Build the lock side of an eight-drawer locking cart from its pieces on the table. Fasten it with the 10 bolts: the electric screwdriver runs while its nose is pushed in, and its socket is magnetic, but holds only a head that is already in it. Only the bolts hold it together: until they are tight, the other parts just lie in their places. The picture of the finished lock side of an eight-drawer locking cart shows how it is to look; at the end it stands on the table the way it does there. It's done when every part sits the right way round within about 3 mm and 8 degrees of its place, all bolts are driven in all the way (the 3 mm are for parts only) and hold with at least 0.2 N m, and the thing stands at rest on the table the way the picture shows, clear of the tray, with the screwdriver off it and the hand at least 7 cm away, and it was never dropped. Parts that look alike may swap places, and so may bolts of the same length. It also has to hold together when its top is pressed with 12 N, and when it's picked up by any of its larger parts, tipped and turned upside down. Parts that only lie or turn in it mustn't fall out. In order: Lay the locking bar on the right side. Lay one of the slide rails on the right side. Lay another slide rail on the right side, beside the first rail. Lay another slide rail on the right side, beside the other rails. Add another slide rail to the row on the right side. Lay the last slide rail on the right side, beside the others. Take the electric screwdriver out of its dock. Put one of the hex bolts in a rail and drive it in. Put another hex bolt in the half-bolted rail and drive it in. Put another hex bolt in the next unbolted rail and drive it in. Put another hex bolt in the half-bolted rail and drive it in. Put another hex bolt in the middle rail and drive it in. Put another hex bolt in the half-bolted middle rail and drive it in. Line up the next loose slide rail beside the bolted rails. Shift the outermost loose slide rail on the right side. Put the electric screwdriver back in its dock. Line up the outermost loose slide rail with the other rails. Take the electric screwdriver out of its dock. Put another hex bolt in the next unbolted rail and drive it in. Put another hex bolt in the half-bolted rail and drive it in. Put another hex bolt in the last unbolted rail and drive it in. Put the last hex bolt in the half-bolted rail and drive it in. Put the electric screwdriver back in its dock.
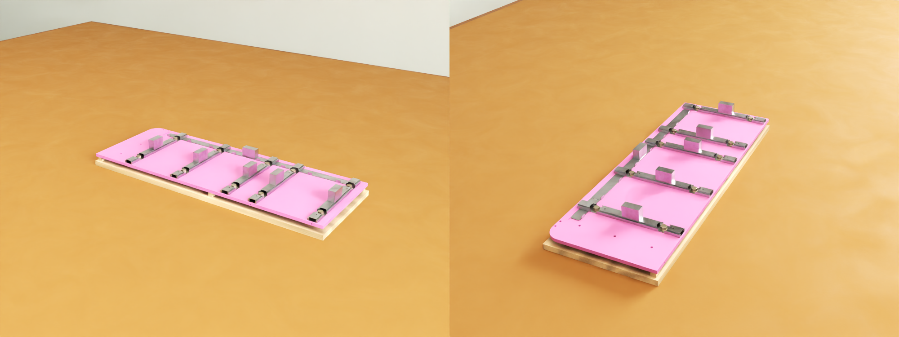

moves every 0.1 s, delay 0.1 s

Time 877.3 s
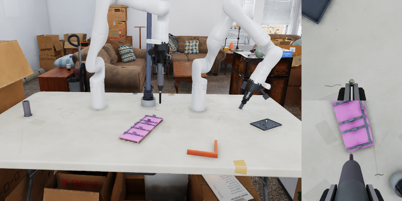C519 R517573583500600501424499565038e445478609 L625619567460592503452482414002e605488577

L477496502495518505500e495497503
L478496502495518505500
L478496502494517505500
L478497501494517505500
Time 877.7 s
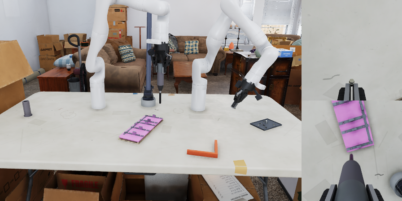C519 R517573583500600501424499565038e445478609 L615617568455589507433471431002e603486579

L479498502494517506500
L479497502494518506500
L479497502493517506500
L478498501493517506500
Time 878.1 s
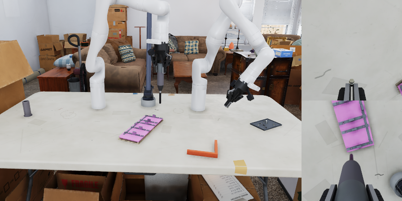C519 R517573583500600501424499565038e445478609 L606616569450586511421460453002e602485581

L478500501493516506500
L479500501493516506500
L479500501493516507500
L478500502492516507500
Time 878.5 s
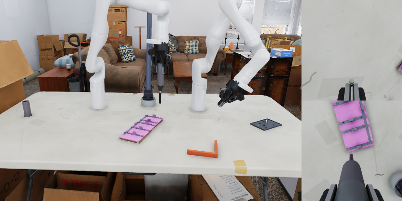C519 R517573583500600501424499565038e445478609 L597616569446583515417449478002e603485581

L478502502492516507500
L478502501492516507500
L478503501492516507500
L478503501491516507500
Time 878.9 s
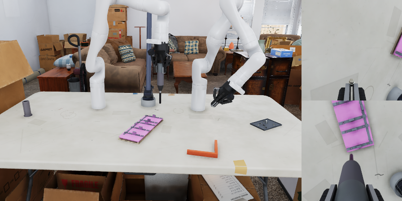C519 R517573583500600501424499565038e445478609 L588617569442579518420440504002e603486580

L478503502491515508500
L477503502491515508500
L478503502491515508500
L478503501491515508500e500505492
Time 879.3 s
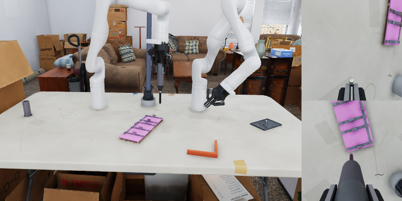C519 R517573583500600501424499565038e444478609 L579618570438576522429435527002e605487579

L478503501491514508500
L478503501491514508500
L479503501490514509500
L479503502490514509500
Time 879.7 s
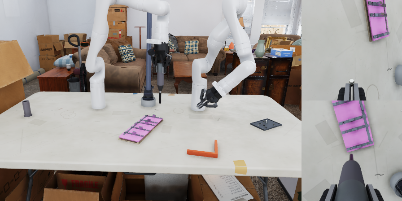C519 R517573583500600501424499565038e444478609 L570620570435571525445433550002e605489575

L479503502490514509500
L478503502490513509500
L479503501489513509500
L478503501489513509500
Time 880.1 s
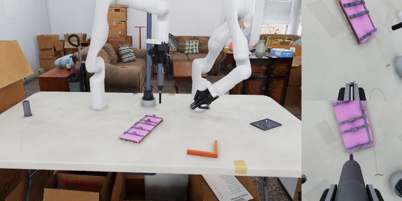C519 R517573583500600501424499565038e444478609 L559621571431566529469437571002e609493571

L479503501489513510500
L478504502490512510500
L479504502489512510500
L478504502489512510500
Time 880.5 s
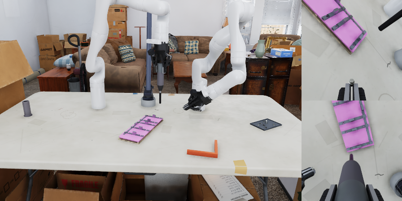C519 R517573583500600501424499565038e444478609 L551623572428562532489445583002e611497567

L478503501489512510500
L478502500489511510500
L479502502488511510500
L479502503488511510500
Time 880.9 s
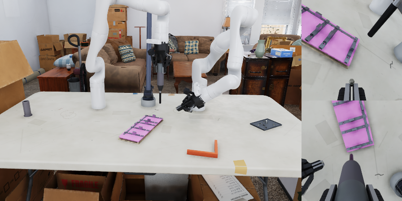C519 R517573583500600501424499565038e444478609 L542624572425557535512459590002e614502562

L479502504488511511500e504514488
L479502504488510511500
L479502505488510511500
L479502505488510511500
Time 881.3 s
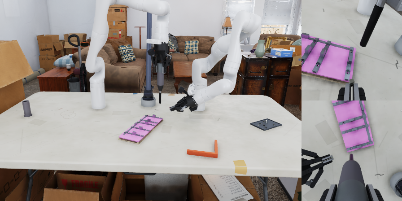C519 R517573583500600501424499565038e444478609 L532625574423551538534482592002e617510556

L479502507489509510500
L479502509490508509500e510520489
L479501511494505507500e512520491
L481501509497502503500e508516493
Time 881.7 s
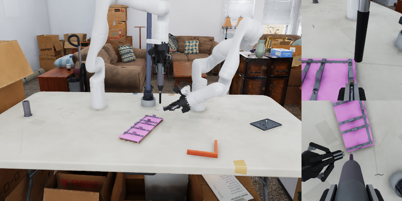C519 R517573583500600501424499565038e444478609 L524626577421546541545499589002e620517552

L487501506
L495500503
hold
hold
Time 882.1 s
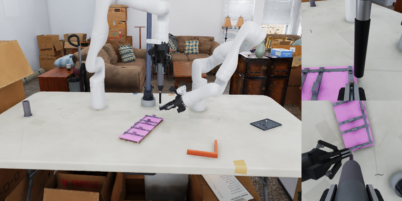C519 R517573583500600501424499565038e444478609 L519626579421546541546500589002e621521550

hold
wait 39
R499500499
R499502497
R498503496
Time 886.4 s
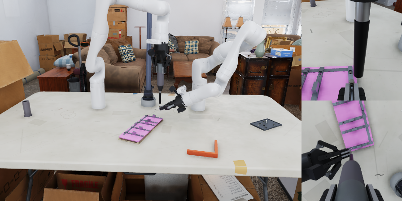C519 R517573583500600501424499565038e444478609 L519626579421546541546500589002e621521550

R498503496
R499503497
R500502498
R500502500
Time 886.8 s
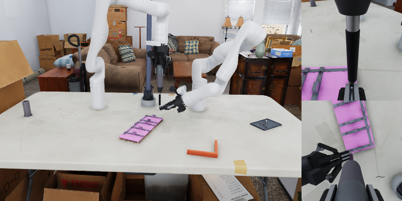C519 R516575581500600501424499565038e444478609 L519626579421546541546500589002e621521550

R500501500
hold
R499499500
hold
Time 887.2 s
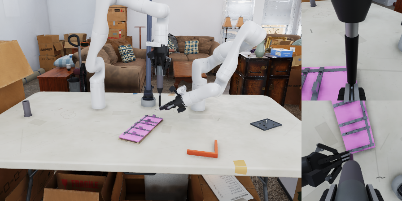C519 R516576581500600501424499565038e445478608 L519626579421546541546500589002e621521550

R500499500
hold
hold
R500500500
hold
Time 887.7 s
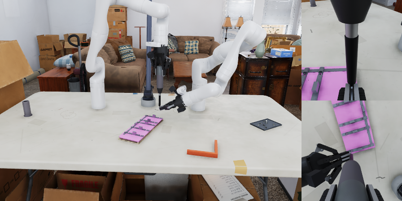C519 R516576581500600501424499565038e445478608 L519626579421546541546500589002e621521550

R500500500
hold
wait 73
L500500500500500500506
hold
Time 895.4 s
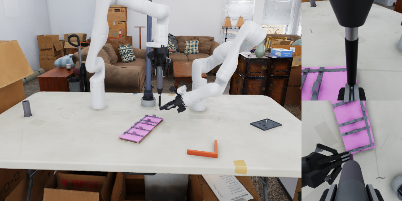C519 R516577581500600501424499565038e445478608 L519626579421546541546500589002e621521550

hold
hold
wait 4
L501500500
L503500499
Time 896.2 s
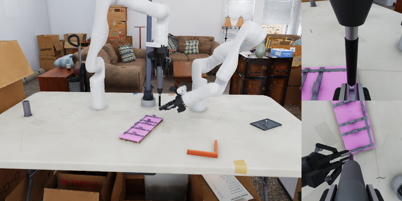C519 R516577581500600501424499565038e445478608 L519626579421546541546500589012e621521550

L506501496
L508502490499502498500
R500501500 L505504487498504497488
R501510502 L493505485498506496500
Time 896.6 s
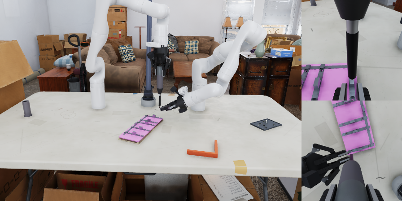C519 R516577581500600501424499565038e445478608 L522626576422548541547501588012e619519550

R502519503 L484509485498507495500
R502524504 L483516488497506496500
R502523502 L488519493498505497500
R501521501 L494518497
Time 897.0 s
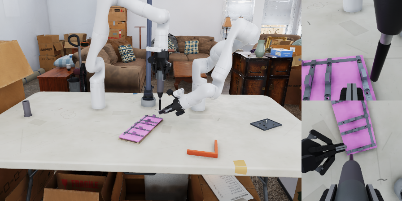C519 R517584582500600501424500565038e447479607 L517630571428553546554500584000e609519546

R500515500 L498513498
L500511499
R500500500 L500508500
L500506500
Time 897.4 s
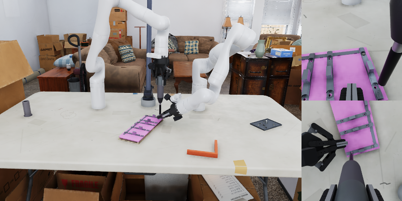C519 R517591582500600501424499565038e449480606 L515637570430554547556500583000e607525542

L500505500
L500505500
L500505500
hold
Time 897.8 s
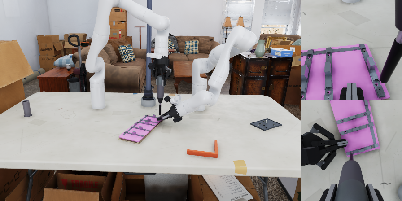C519 R517591582500600501424499565038e449480606 L515639571430554547556500583000e607526541

hold
hold
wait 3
L500504500499500499500
hold
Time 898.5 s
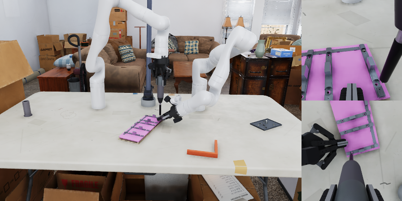C519 R517591582500600501424499565038e449480606 L515639571430553547556500583000e607527541

hold
hold
hold
hold
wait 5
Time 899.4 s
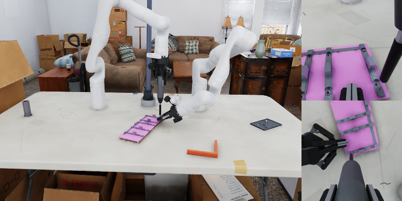C519 R517591582500600501424499565038e449480606 L515639571430554547556500583000e607526541

hold
hold
hold
hold
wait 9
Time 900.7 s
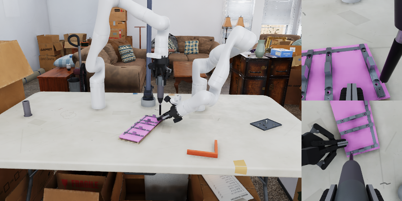C519 R517591582500600501424499565038e449480606 L515639571430554547556500583000e607526541

hold
hold
hold
hold
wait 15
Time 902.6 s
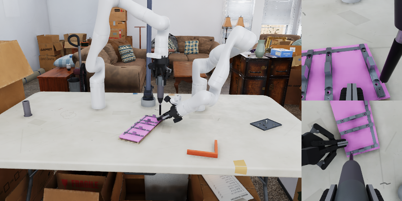C519 R517591582500600501424499565038e449480606 L515639571430554547556500583000e607526541

hold
hold
hold
hold
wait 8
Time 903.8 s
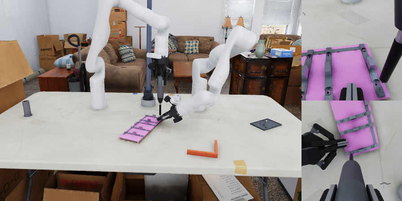C519 R517591582500600501424499565038e449480606 L515639571430554547556500583000e607526541

hold
hold
hold
hold
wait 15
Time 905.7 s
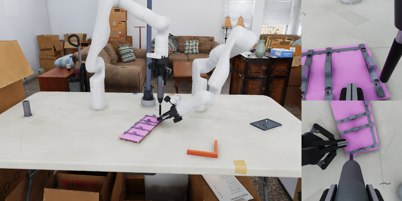C519 R517591582500600501424499565038e449480606 L515639571430554547556500583000e607526541

hold
hold
hold
hold
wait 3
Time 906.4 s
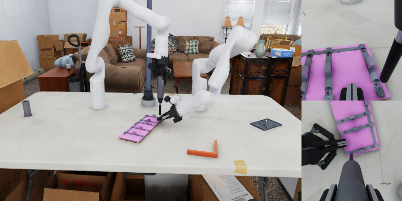C519 R517591582500600501424499565038e449480606 L515639571430554547556500583000e607526541

hold
hold
hold
hold
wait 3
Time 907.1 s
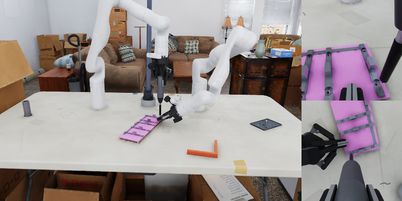C519 R517591582500600501424499565038e449480606 L515639571430554547556500583000e607526541

hold
hold
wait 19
R499499500
R497501499
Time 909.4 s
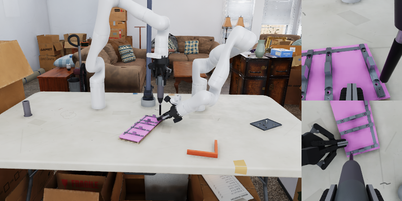C519 R517591582500600501424499565038e449480606 L515639571430554547556500583000e607526541

R497501498
R498501497
R499500498
R499501499
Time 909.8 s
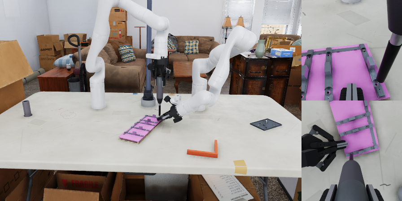C519 R516591581500600501424500565038e448480606 L515639571430554547556500583000e607526541

R499501500
hold
hold
hold
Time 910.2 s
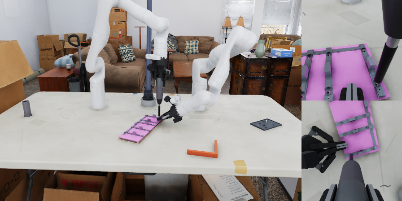C519 R516592581500600501424499565038e448480606 L515639571430554547556500583000e607526541

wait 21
R500500500
R500502500
R500502500
R500502500
R500501499
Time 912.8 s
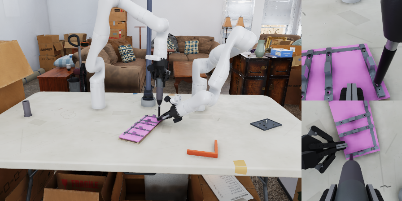C519 R516593581500600501424499565038e449480605 L515639571430554547556500583000e607526541

R500502500
R500501500
hold
hold
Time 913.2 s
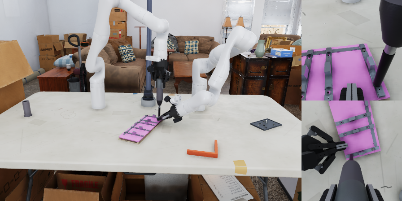C519 R516594581500600501424499565038e449481605 L515639571430554547556500583000e607526541

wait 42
R500499500
R500500500
hold
R500500500
hold
hold
hold
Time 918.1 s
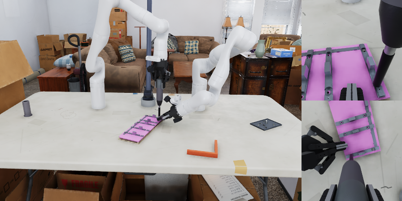C519 R516594581500600501424499565038e449481605 L515639571430554547556500583000e607526541

hold
hold
hold
Re504499507
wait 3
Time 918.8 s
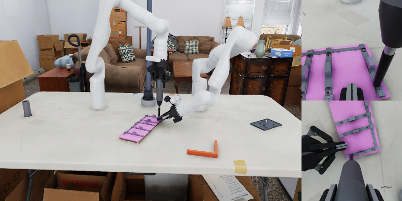C519 R516594581500600501424499565038e450480607 L515639571430554547556500583000e607526541

hold
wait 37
R500501500
R500502499
R500504499
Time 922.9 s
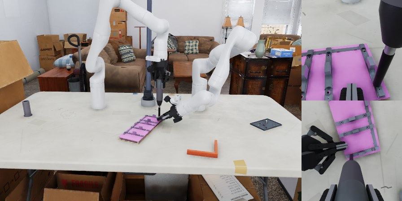C519 R516594581500600501424499565038e450480607 L515639571430554547556500583000e607526541

R500505499
R500505500
hold
hold
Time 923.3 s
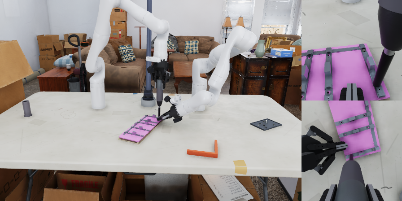C519 R516595581500600501424499565038e450481606 L515639571430554547556500583000e607526541

hold
hold
R500504500
hold
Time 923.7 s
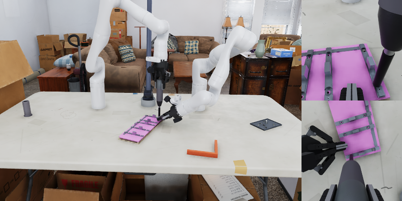C519 R516595581500600501424499565038e450481606 L515639571430554547556500583000e607526541

hold
hold
R499504501
hold
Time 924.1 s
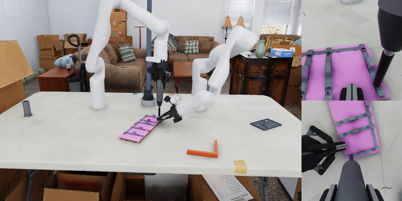C519 R516595581500600501424499565038e450481606 L515639571430554547556500583000e607526541

hold
hold
R500504500
hold
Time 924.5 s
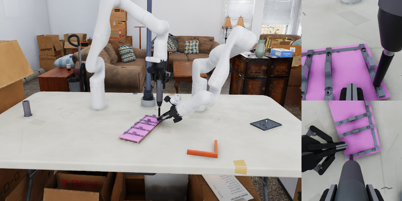C519 R516595581500600501424500565038e450481607 L515639571430554547556500583000e607526541

R500504500
hold
R500504500
R500504500
